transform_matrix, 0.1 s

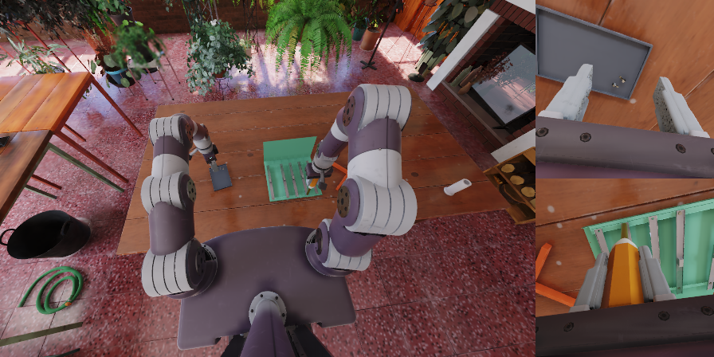R 363 -252 904, 2 0 -100, 1 100 0, 33. L 565 211 829, -1 0 -100, 93 36 -1, 70. Base. Camera 9 -8 1595, 49 -6 -87, -12 -99 0
right matrix: -1.000 0.009 0.023 0.363 0.009 1.000 0.000 -0.252 -0.023 0.000 -1.000 0.904; gripper: 0.033
left matrix: -0.355 0.935 -0.006 0.565 0.935 0.355 -0.004 0.211 -0.001 -0.007 -1.000 0.829; gripper: 0.070
base: 0.000 0.000 0.000

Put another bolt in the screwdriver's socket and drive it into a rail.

right matrix: -1.000 0.009 0.020 0.362 0.009 1.000 0.001 -0.251 -0.020 0.001 -1.000 0.902; gripper: 0.000
left matrix: -0.356 0.935 -0.006 0.565 0.935 0.355 -0.003 0.210 -0.001 -0.007 -1.000 0.829
